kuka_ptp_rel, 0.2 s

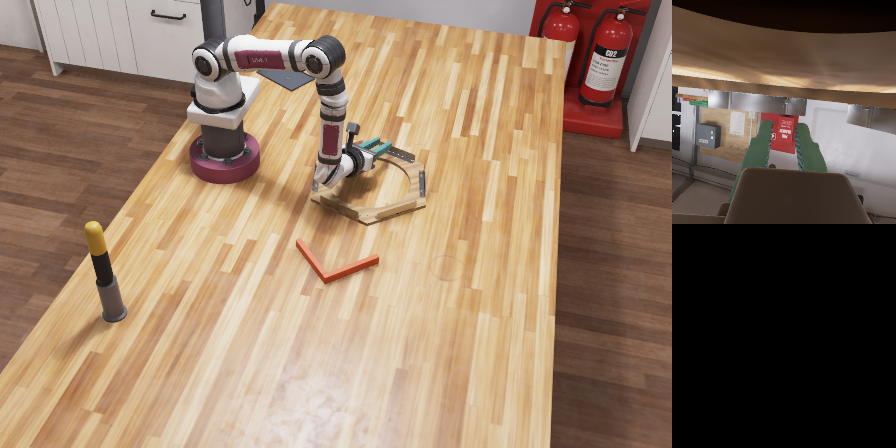R joints 19 66 116 65 91 -30, 366 127 44, 32 92 -24, -94 33 -1, 22. Camera 603 -1361 1107, -17 73 -66, 97 25 2

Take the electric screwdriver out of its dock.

PTP_REL {A1 0.39, A2 -1.82, A3 1.33, A4 -0.50, A5 -0.03, A6 0.52}
